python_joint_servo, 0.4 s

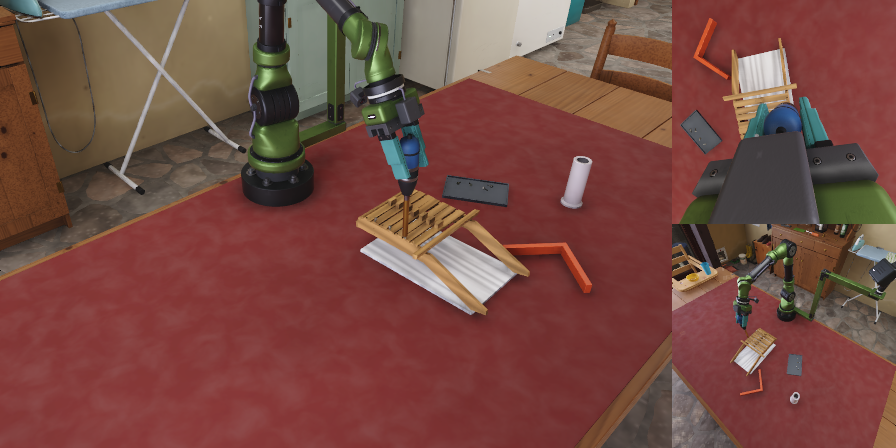R joints 12 -1 4 112 -3 53 -30, 414 -30 245, 43 7 -90, 5 -100 -5, 41. Camera 985 -755 771, -59 56 -58, 69 73 1
arm.servo_j([0.218, -0.010, 0.074, 1.946, -0.049, 0.918, -0.527])
arm.gripper.move(0.041)

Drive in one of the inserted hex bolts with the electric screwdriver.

arm.servo_j([0.187, -0.011, 0.106, 1.949, -0.145, 0.897, -0.413])
arm.gripper.move(0.001)
